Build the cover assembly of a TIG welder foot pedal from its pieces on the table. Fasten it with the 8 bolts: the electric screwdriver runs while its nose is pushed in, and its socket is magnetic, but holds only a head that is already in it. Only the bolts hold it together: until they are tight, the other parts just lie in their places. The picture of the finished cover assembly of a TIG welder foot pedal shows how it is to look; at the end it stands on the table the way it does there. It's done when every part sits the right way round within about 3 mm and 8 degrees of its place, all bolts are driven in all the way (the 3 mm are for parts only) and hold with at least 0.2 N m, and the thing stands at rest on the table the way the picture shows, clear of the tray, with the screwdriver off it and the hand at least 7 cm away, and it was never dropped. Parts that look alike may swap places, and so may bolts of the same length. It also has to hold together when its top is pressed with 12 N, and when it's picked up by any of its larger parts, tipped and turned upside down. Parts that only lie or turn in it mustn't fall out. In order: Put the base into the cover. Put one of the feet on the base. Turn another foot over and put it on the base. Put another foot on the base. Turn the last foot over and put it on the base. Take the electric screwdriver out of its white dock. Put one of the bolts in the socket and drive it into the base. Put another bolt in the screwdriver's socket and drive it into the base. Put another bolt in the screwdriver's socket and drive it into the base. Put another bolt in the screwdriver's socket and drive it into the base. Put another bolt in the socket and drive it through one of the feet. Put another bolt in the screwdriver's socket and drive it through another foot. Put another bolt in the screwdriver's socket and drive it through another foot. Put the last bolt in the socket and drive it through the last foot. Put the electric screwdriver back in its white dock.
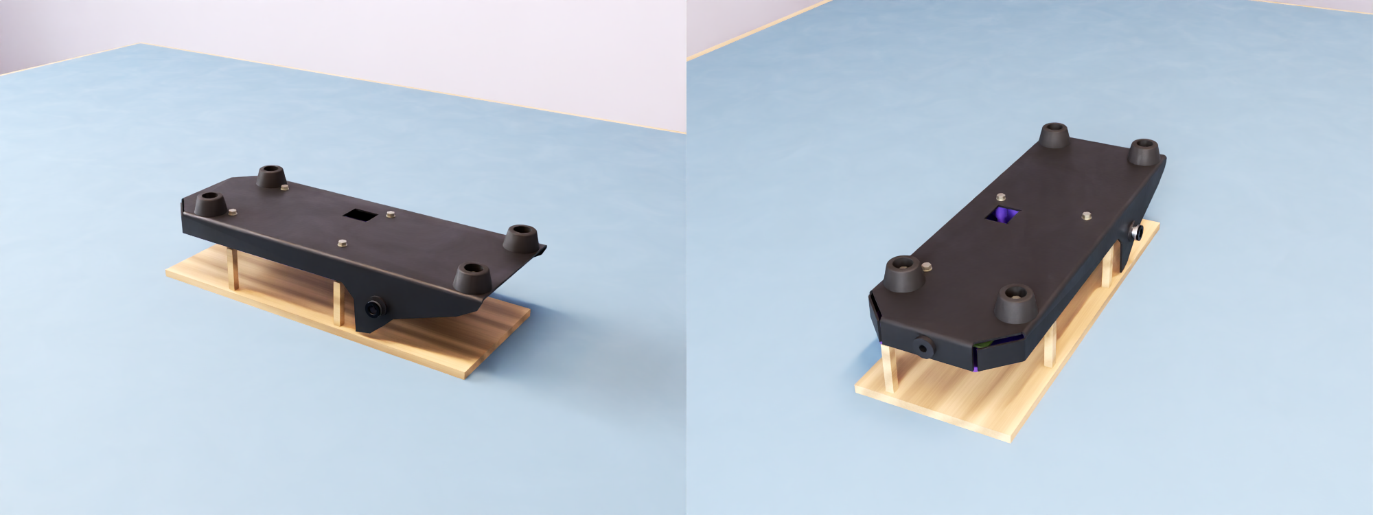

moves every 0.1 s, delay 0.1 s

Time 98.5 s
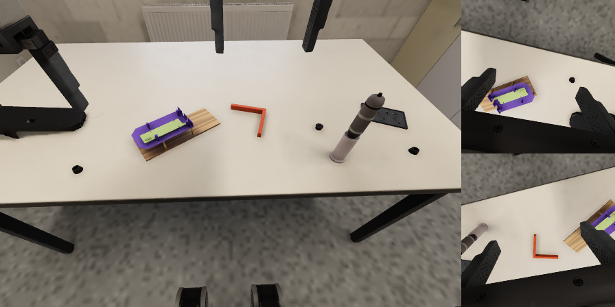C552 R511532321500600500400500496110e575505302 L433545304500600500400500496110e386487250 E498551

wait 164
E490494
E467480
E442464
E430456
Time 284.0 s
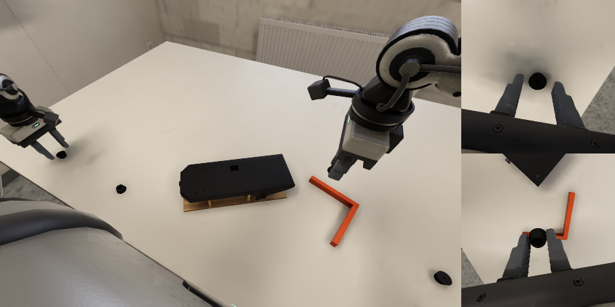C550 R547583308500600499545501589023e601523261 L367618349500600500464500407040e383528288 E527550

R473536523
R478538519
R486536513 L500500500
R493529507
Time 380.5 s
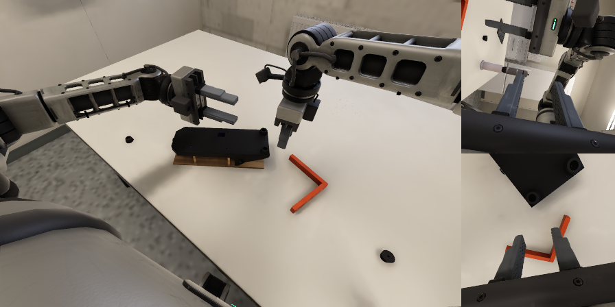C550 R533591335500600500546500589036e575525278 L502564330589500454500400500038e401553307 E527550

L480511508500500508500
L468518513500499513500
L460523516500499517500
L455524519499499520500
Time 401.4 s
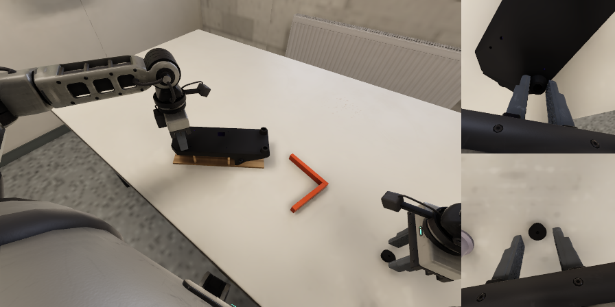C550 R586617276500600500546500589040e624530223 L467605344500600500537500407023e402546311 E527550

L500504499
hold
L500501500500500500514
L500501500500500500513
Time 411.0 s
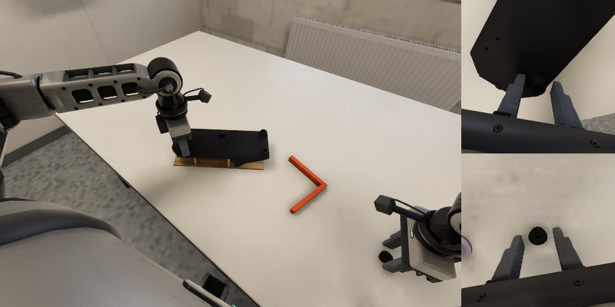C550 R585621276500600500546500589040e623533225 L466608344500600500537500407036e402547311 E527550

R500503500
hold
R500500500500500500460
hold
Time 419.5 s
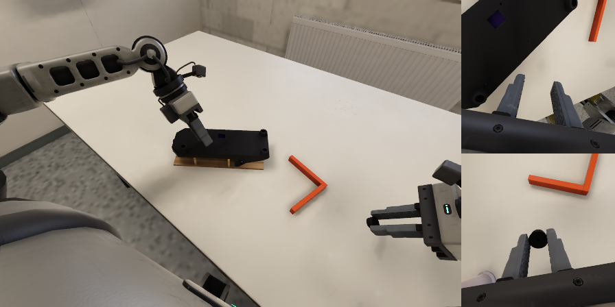C550 R568597290441575530545500589024e625536209 L489591334552581474546448429037e400547309 E527550

R467474526515500529500 L546488480478490478500
R466475525515500529500 L546488480477492478500
R467476525515500529500 L547488480477493479500
R469479524514500528500e488539516 L546488480477494480500
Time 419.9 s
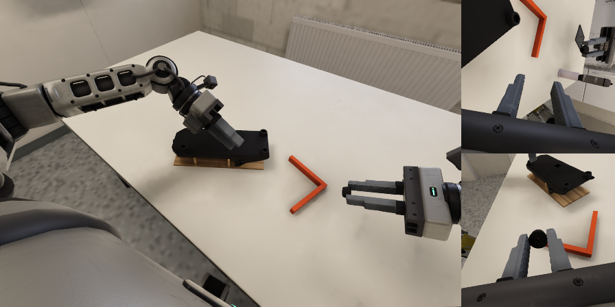C550 R554586301417536542545500589024e622549213 L508586325577549460532415457037e405557310 E527550

R473484520512501524500 L544489480477496480500
R477489515509501518500 L540491482477497481500
R482495509505500510500 L532493485481498485500
R486498506502500504500 L524495489486499489500
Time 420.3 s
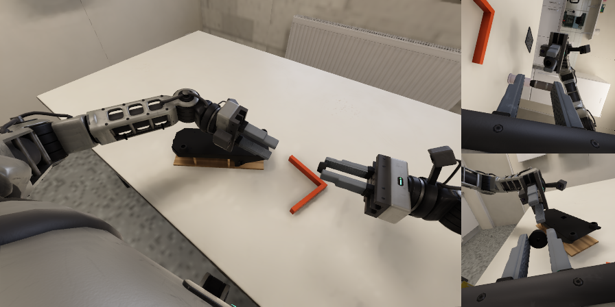C550 R543580309411502545545500589024e617562219 L527581317588511455508401491037e416572308 E527550

R493499503501500501500 L518497491493499494500
R498500501 L515499492
R500500500 L513500492500500500500
L511500493
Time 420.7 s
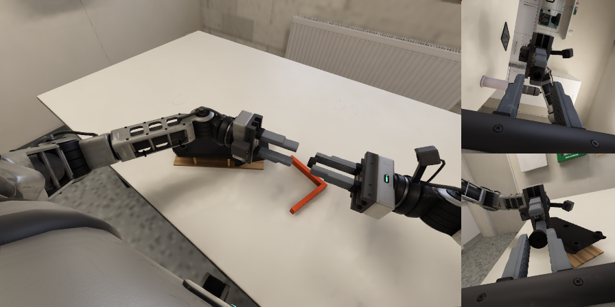C550 R541580310411500545545500589024e616563220 L534580314589500455500400500037e421576307 E527550

L506500496
L502500499
hold
hold
hold
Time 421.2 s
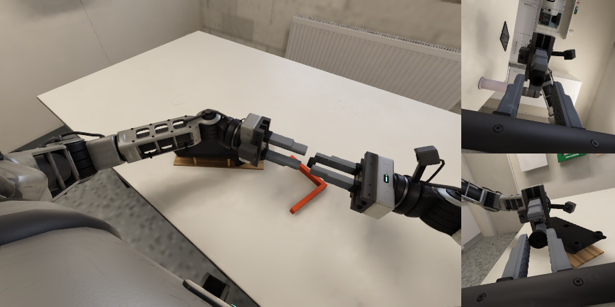C550 R541580310411500545545500589024e616563220 L537580312589500455500400500037e422577307 E527550

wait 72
L502500499
L505501497
L508501495
L509500495
L508500496
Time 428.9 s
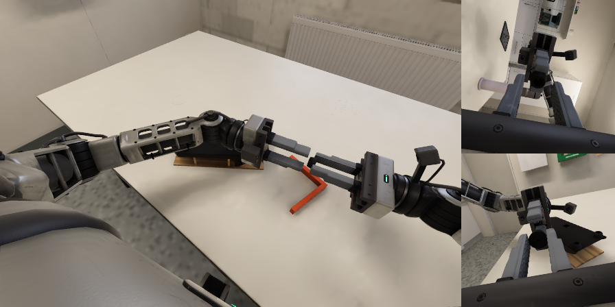C550 R541580310411500545545500589024e616563220 L539580311589500455500400500037e424578308 E527550

hold
hold
L500500500500500500463
hold
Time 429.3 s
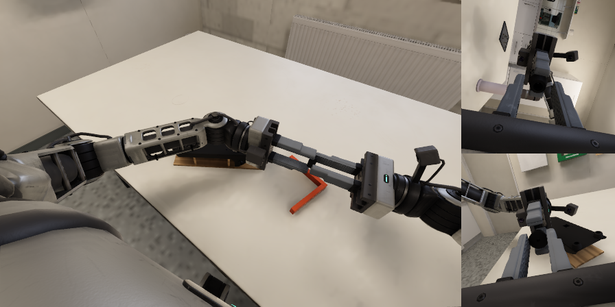C550 R541580310411500545545500589024e616563220 L541580310589500455500400500035e425578308 E527550

hold
hold
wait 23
R500500500500500500515
R500500500500500500514
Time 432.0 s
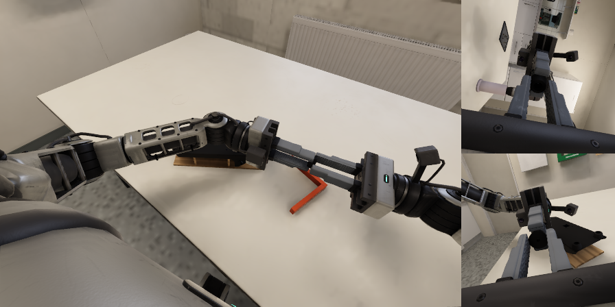C550 R541580310411500545545500589039e616563220 L541580310589500455500400500021e425578308 E527550

hold
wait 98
R501500499 L498500501
R507500496 L492500504
R515500492 L484501508502500501500
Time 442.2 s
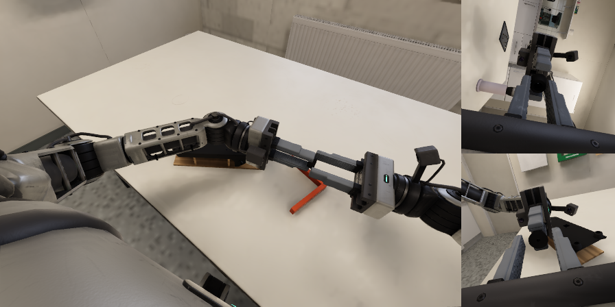C550 R542580309411500545545500589038e616563219 L539580311589500455500400500021e424578307 E527550

R522501489 L477503513510500506500
R526501487 L472505519518501510500
R533500484 L466507524523503513500
R539500481 L460508528525505515500
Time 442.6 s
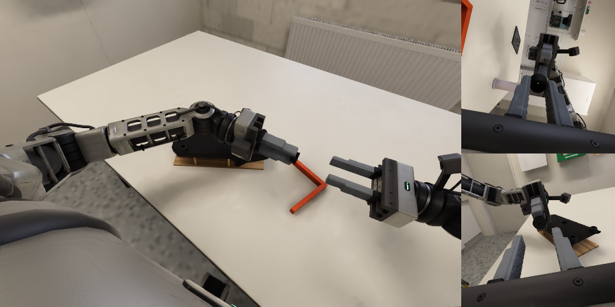C550 R551580304411500545545500589038e619560211 L529582317588517456510402482021e415568310 E527550

R542500479e506485478 L457508530526506516500
R541500479 L457509531525507516500
R538499481 L457509532524508516500
R532500484 L457510533523510516500
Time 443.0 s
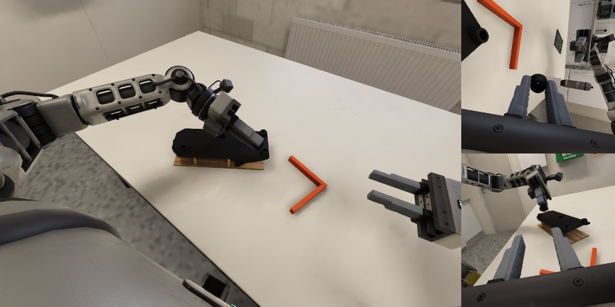C550 R569581296411500545545500589038e621554203 L511586330576552461527420446021e408555313 E527550

R524500488 L457510533522511516500
R516501492 L456511534522512517500
R508501496 L456511534521513518500
L457511533520514519500
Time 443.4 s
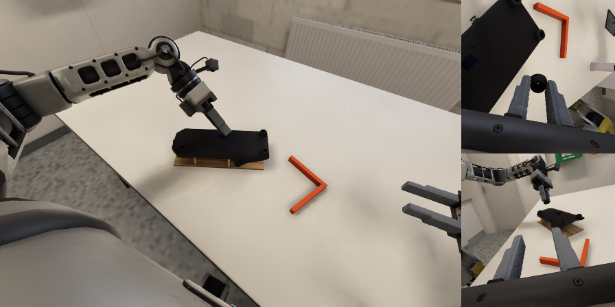C550 R578581291411500545545500589038e621553200 L490591346551582474531455417021e407549314 E527550

L460513531519516520500
L462515530518516520500
L466517526516516520500
L471517522514515520500
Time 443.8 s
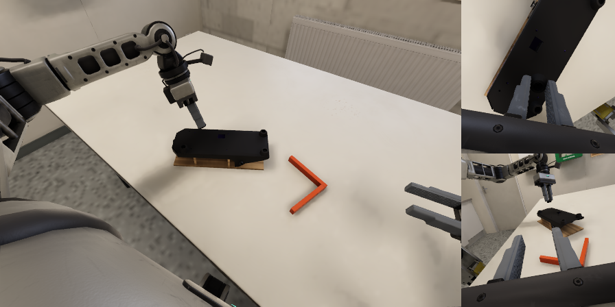C550 R578581291411500545545500589038e621553200 L475596357524596488521483404021e409547316 E527550

L481516515511513517500
L490515508507510513500
L496515502504506507500
L499513500
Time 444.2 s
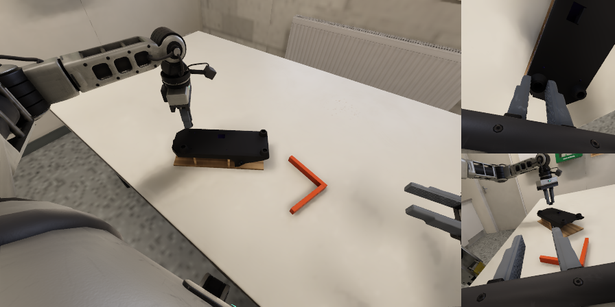C550 R578581291411500545545500589038e621553200 L468603363501600499506499400021e411548318 E527550

L500508499500500500500
L501503500
hold
hold
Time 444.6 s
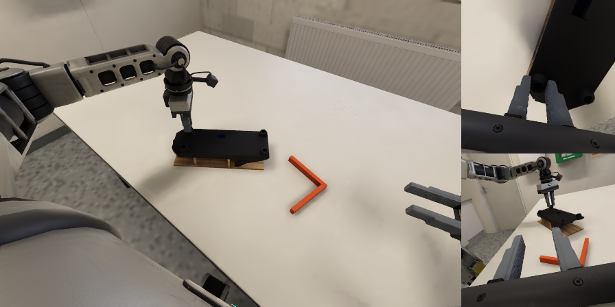C550 R578581291411500545545500589038e621553200 L468606363500600500506500400021e412549318 E527550

hold
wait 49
L500502500
L499505500
L499506500
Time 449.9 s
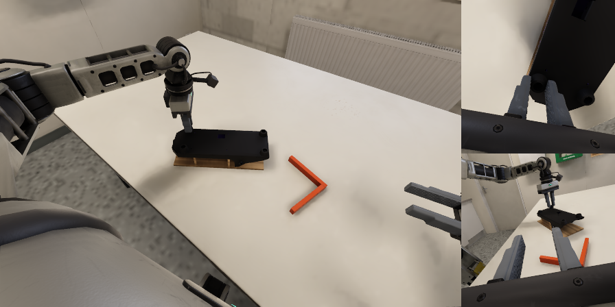C550 R578581291411500545545500589038e621553200 L468607363500600500506500400021e412549317 E527550

L500503500500500500515
hold
L500500500
hold
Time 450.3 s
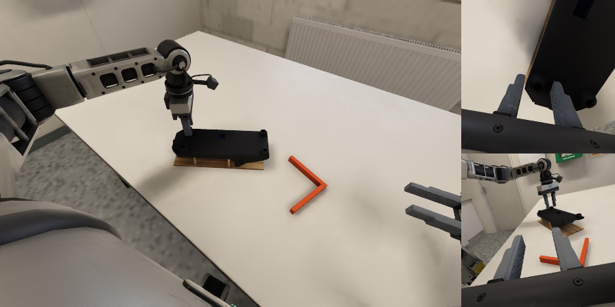C550 R578581291411500545545500589038e621553200 L468607363500600500506500400036e412549317 E527550

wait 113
R500493500 L500494500
R500484500 L500485500
R500472500 L500475500
R500464500 L500470500
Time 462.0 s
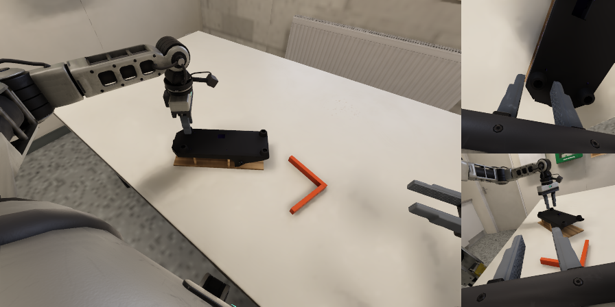C550 R578576291411500545545500589038e622550198 L468603363500600500506500400036e411547318 E527550

R500460500 L500473500
R500461499 L500480500
R501468500 L500488500
R500478500
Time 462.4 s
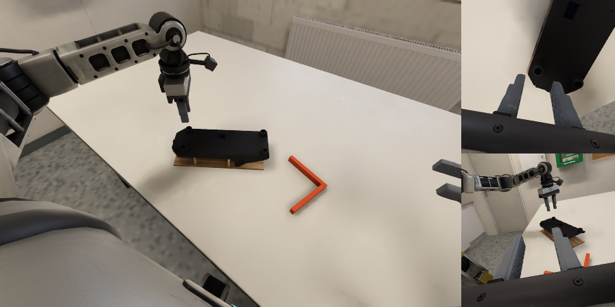C550 R578560291411500545545500589038e623545195 L468593363500600500506500400036e411545318 E527550

R500488500
hold
hold
hold
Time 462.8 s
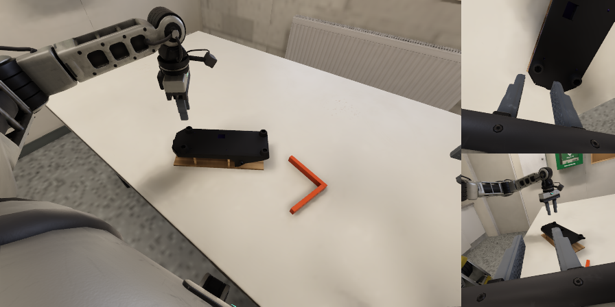C550 R578555291411500545545500589038e623544195 L467592363500600500506500400036e411545318 E527550

R500500500
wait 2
L501500500 B497500496
R503500496500501500500 L507500501500501500500 B488500483
R509500488500504500500 L518499503500504500500e514499509 B475501465
R515499480500506500500 L530498502501506500500 B463502450
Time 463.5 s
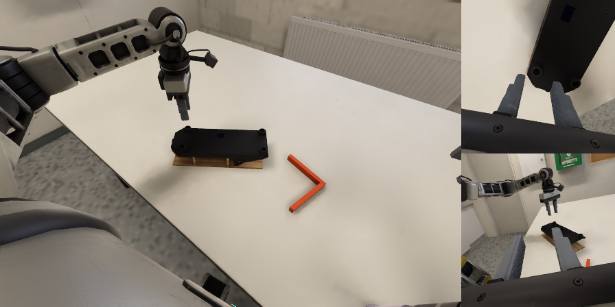C551 R580556289412500547547500588038e622542191 L471593363500600499503499400036e414544319 E527550

R516499477500507500500 L534498502501507500500 B455502440
R513499481500506500500 L529500502500506500500 B452502435
R508500488 L519500501500504500500 B454503437
R502500497 L505500501500501500500 B460502445
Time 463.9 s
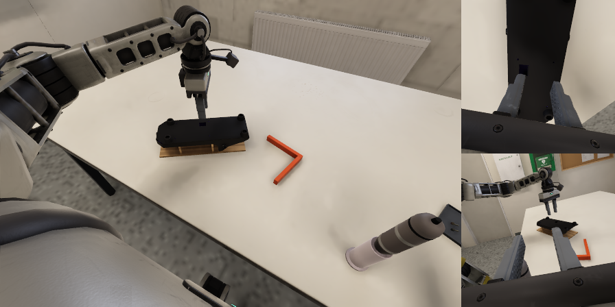C550 R585555282416500554554500584038e621536183 L483592365500600500495500400036e423546325 E527550

R495500507500498500500 L491501501500498500500 B470501459
R490500515500496500500 L478501500500495500500 B483501476
R485501521500494500500e506513525 L468501498500494499500
R483501523500493500500 L466502498500494499500
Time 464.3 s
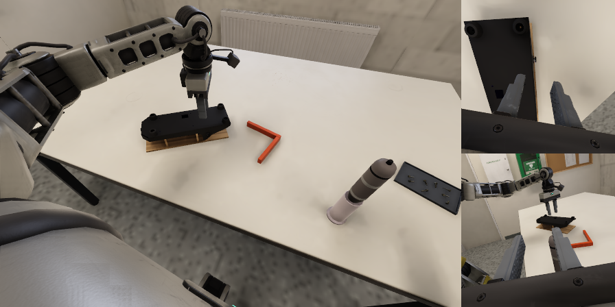C550 R583555285414500551551500586038e622540189 L477592364500600500499500400036e417545322 E527550

R487500517500495500500 L474501497500495500500
R494500507500497500500 L486499497500497500500
hold
R500500502 L498500499
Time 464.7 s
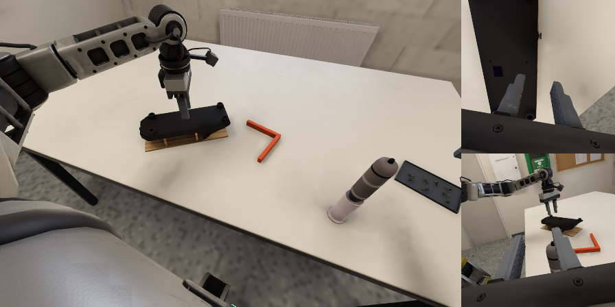C550 R578554291411500545545500589038e623542195 L468591363501600500505500400036e411543319 E527550

hold
R500500500 L500500500
hold
hold
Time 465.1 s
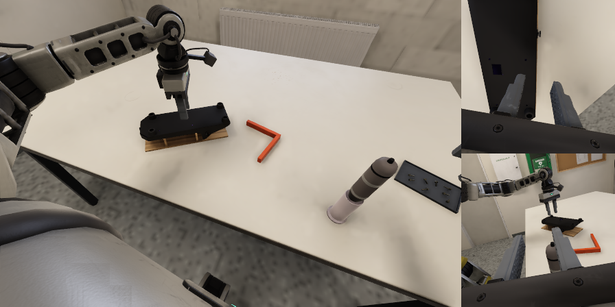C550 R578555291411500545545500589038e623542195 L468591363501600500505500400036e411543318 E527550

hold
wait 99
R501500500 L501500499500500500505
R508500496 L509497494500498500500
R517500492 L519493488500496500500
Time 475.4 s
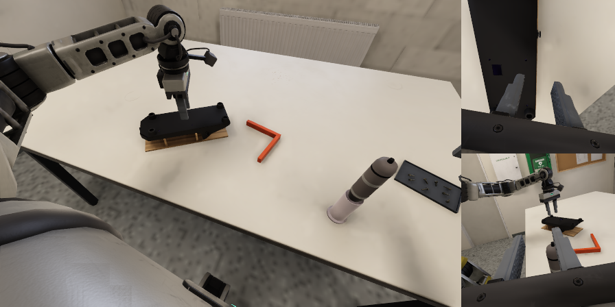C550 R579555291411500545545500589038e623542195 L468591362500600500506500400041e411543319 E527550

R524500488 L529489482500495500500
R525500487 L536486478500493500503
R522500489 L540485476500492500500
R517500491 L541484476500491500503
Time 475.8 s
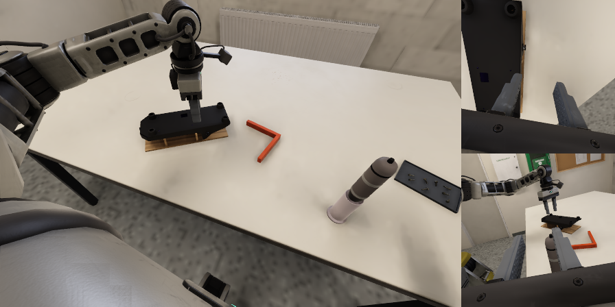C550 R588555286411500545545500589038e623540191 L481586354501600500515500401044e419544323 E527550

R509500495 L541484475500491500500e529495513
L540484475499490500503e529488513
L540484475499490500500e530482513
L540483475500490500503e532480512
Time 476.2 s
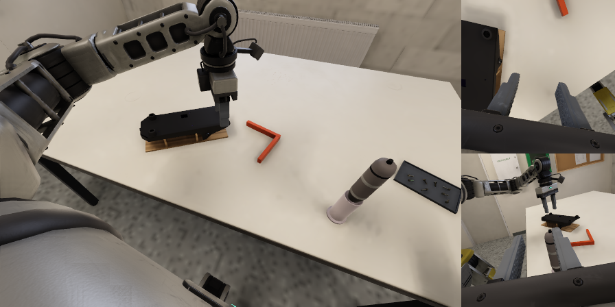C550 R592555284411500545545500589038e623540191 L501579342500600500530500405050e432540329 E527550

L541482475500490500500e534476510
Re500497501 L541483475500490500503
L541483475500489500500e539480504
Re500498501 L541484474500489499500e539480502
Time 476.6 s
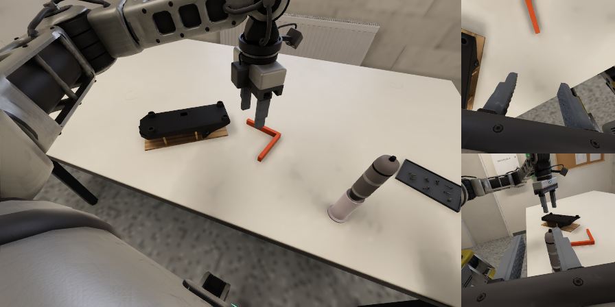C550 R592556284411500545545500589038e623540191 L518573332500600500544501410056e448532332 E527550

L540485474500489499500
L540484475499488500500
L541482475499488500500e542481493
L540485475500488500505e540476489
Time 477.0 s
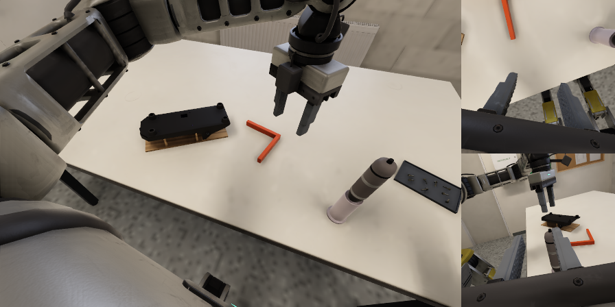C550 R592555284411500545545500589038e623540191 L536565321500600500559500419056e466524330 E527550

L541486475501487499500
L542487475500486499500
L542487475500486500497
L541490475500485500500
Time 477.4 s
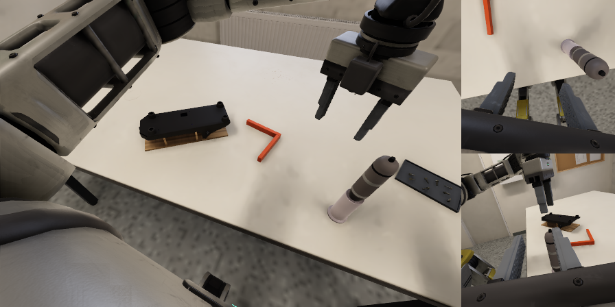C550 R592554284411500545545500589038e623540191 L551558311500600500572500431061e484516323 E527550

L537494477500484499500
L531499481500485499500
L521506488500488500500
L511512494500491500500
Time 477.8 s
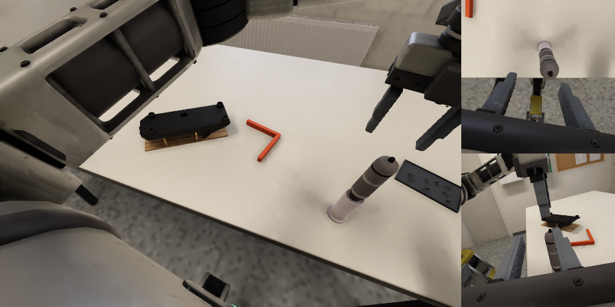C550 R592554284411500545545500589038e623540191 L566557302499600500587500450058e497514315 E527550

L504514498500495499500
L501512499500498499500
L500507500
L499503500
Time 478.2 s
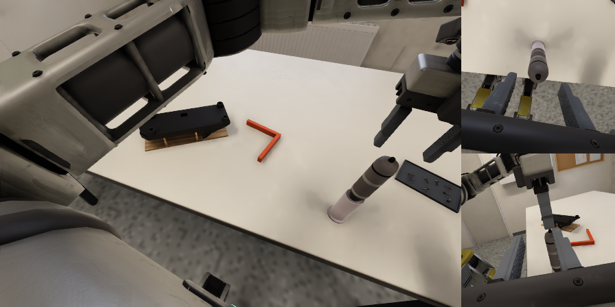C550 R592554284411500545545500589038e623540191 L568562301500600500589500455058e497517315 E527550

hold
L500500500
hold
hold
hold
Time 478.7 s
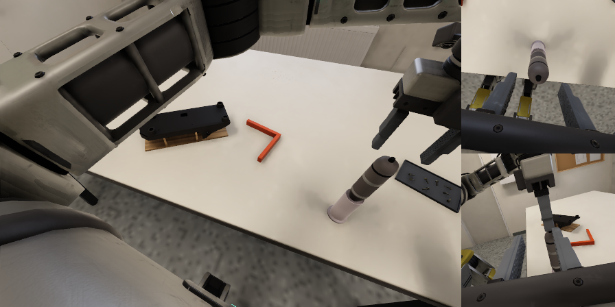C550 R592554284411500545545500589038e623540191 L568562301500600500589500454058e497517315 E527550

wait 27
L500501500
L500509500
L500519501
L500527501
L500530500
